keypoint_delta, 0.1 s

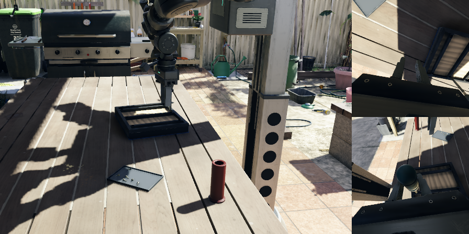R -17 321 1444, 32 63 -71, -91 0 -41, 36. L -30 362 1161, 0 100 0, -35 0 94, 28. Base. Camera 543, 1 34 94, 100 -2 0

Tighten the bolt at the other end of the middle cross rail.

R501504500469499487535500516 L500500500 B500500500
